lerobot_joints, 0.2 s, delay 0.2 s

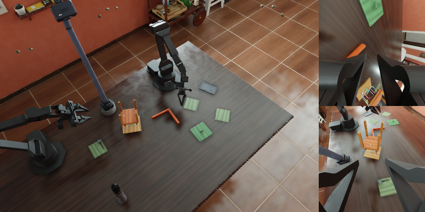R joints 74 -37 128 3 39 -3, 146 -158 265, 19 74 -65, 97 -25 0, 50. L joints 7 -24 147 61 31 7, 350 343 124, 53 -51 -68, 50 -46 73, 20. Camera 941 -272 1317, -46 34 -82, 63 77 -3
{"right_j1.pos": 73.6, "right_j2.pos": -36.7, "right_j3.pos": 128.0, "right_j4.pos": 2.6, "right_j5.pos": 39.1, "right_j6.pos": -3.2, "right_grip.pos": 76, "left_j1.pos": 6.9, "left_j2.pos": -23.9, "left_j3.pos": 147.0, "left_j4.pos": 60.8, "left_j5.pos": 30.7, "left_j6.pos": 7.1, "left_grip.pos": 31}

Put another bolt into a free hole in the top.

{"right_j1.pos": 73.6, "right_j2.pos": -36.7, "right_j3.pos": 128.0, "right_j4.pos": 2.6, "right_j5.pos": 39.1, "right_j6.pos": -3.2, "right_grip.pos": 76, "left_j1.pos": -15.1, "left_j2.pos": -15.6, "left_j3.pos": 137.4, "left_j4.pos": 45.2, "left_j5.pos": 56.5, "left_j6.pos": 1.0, "left_grip.pos": 31}
